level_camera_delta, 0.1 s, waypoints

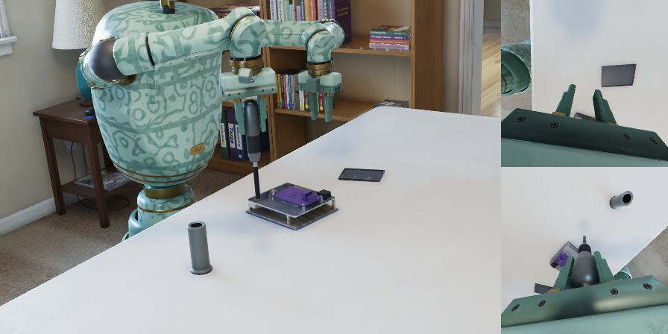R -32 441 1479, 0 100 1, -98 1 -19, 35. L 153 555 1917, 0 100 0, 79 0 -61, 34. Base. Camera 1476, -3 34 94, 100 8 0

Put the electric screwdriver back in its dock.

R479494480500507500490 L500500500500500500500 B500500500
